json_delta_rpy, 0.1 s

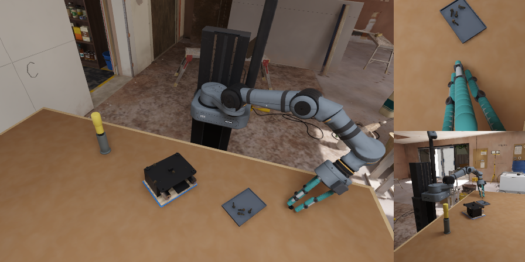R 471 414 32, 28 -49 -82, -54 -79 29, 30. Base. Camera 998 124 704, -76 -16 -63, -26 96 8

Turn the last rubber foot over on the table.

{"arm": {"position": {"x": 0.0, "y": 0.0, "z": -1.0}, "rotation": {"roll": -0.2, "pitch": -0.2, "yaw": 0.0}}}
